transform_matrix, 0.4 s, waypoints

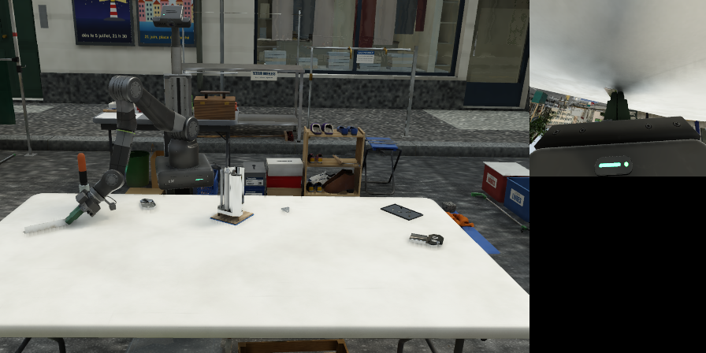R 503 -484 779, 13 -76 -63, 91 34 -22, 0. Base. Camera 2321 -213 1518, -92 25 -31, 26 97 2
matrix: -0.388 0.912 0.134 0.503 0.546 0.345 -0.763 -0.484 -0.742 -0.223 -0.632 0.779; gripper: 0.000
base: 0.000 0.000 0.000

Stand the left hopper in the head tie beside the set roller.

matrix: -0.391 0.911 0.134 0.504 0.543 0.345 -0.766 -0.482 -0.744 -0.227 -0.629 0.937
